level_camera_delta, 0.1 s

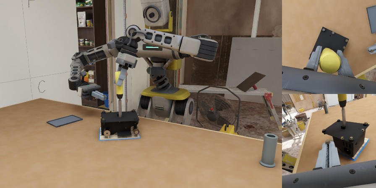R -185 291 1145, 80 23 -56, -57 0 -82, 4. L -95 186 992, -33 94 -12, -34 0 94, 34. Base. Camera 418, 0 23 97, 100 0 0

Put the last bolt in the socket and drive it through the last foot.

R500500500500500500496 L500503500500500500490 B500500500
